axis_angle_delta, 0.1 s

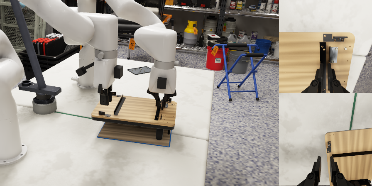R 337 -135 178, 0 2 -100, -1 100 2, 21. L 511 3 123, 0 1 -100, 99 11 0, 10. Camera 670 -1010 610, -22 89 -40, 96 26 5

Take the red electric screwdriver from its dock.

right position: 0.1 -3.7 0.9; rotation: 0.00 -0.01 -1.00 12.1; gripper: 5.6
left position: 0.0 0.0 0.8; rotation: -0.69 -0.49 0.53 0.1; gripper: 1.6
